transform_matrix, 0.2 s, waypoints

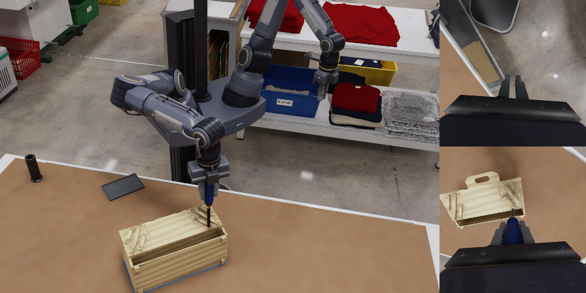R 565 -326 300, 0 0 -100, 24 97 0, 30. L 345 330 312, 0 -1 -100, -26 97 -1, 11. Base. Camera 1339 -799 1186, -66 43 -62, 54 84 2
right matrix: -0.971 0.239 -0.005 0.565 0.239 0.971 0.004 -0.326 0.006 0.003 -1.000 0.300; gripper: 0.030
left matrix: -0.965 -0.261 -0.004 0.345 -0.261 0.965 -0.011 0.330 0.007 -0.009 -1.000 0.312; gripper: 0.011
base: 0.000 0.000 0.000

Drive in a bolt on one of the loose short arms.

right matrix: -0.971 0.238 -0.005 0.566 0.238 0.971 0.004 -0.326 0.006 0.003 -1.000 0.304; gripper: 0.000
